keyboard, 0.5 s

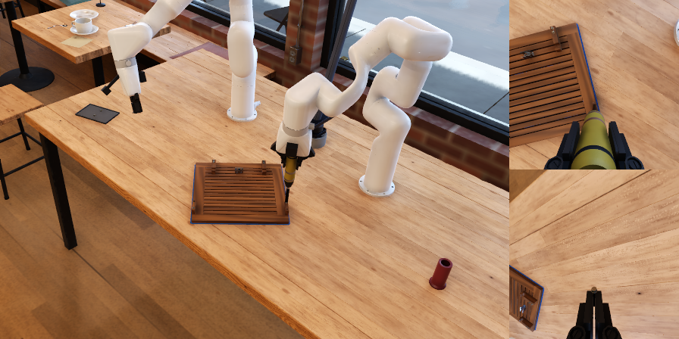R -379 994 1675, 21 94 -26, -41 33 85, 2. L 167 932 1293, 4 97 25, 98 1 -20, 33. Camera 1137, 3 60 80, 100 -6 0

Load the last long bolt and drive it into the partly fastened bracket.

R> d43 r4 s31 k11 q34 j6 x2 L> w1 x33
